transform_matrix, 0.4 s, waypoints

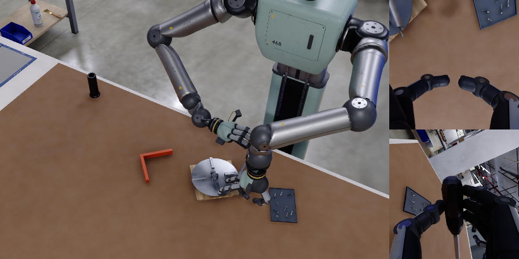R 375 -5 174, 10 99 -1, 34 -3 94, 23, tips 0 -21 145, 23 19 146, 0 19 146, -23 19 147. L 590 83 155, 0 0 -100, 3 100 0, 11, tips 0 15 129, 23 -103 129, 0 -14 131, -23 -103 129. Base. Camera 1499 333 1477, -61 -32 -73, -48 88 2
right matrix: -0.936 0.337 0.103 0.375 0.100 -0.026 0.995 -0.005 0.338 0.941 -0.009 0.174; gripper: 0.023; thumb: 0.000 -0.021 0.145; index: 0.023 0.019 0.146; middle: 0.000 0.019 0.146; ring: -0.023 0.019 0.147
left matrix: -1.000 0.029 0.001 0.590 0.029 1.000 0.000 0.083 -0.001 0.000 -1.000 0.155; gripper: 0.011; thumb: 0.000 0.015 0.129; index: 0.023 -0.103 0.129; middle: 0.000 -0.014 0.131; ring: -0.023 -0.103 0.129
base: 0.000 0.000 0.000

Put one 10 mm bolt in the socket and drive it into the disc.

right matrix: -0.698 0.707 0.115 0.376 0.090 -0.072 0.993 -0.052 0.710 0.704 -0.013 0.218; gripper: 0.008; thumb: 0.000 0.006 0.132; index: 0.023 0.004 0.140; middle: 0.000 0.006 0.142; ring: -0.023 0.004 0.141
left matrix: -0.994 -0.113 0.006 0.574 -0.113 0.994 -0.009 0.146 -0.005 -0.009 -1.000 0.149; gripper: 0.013; thumb: 0.000 0.016 0.129
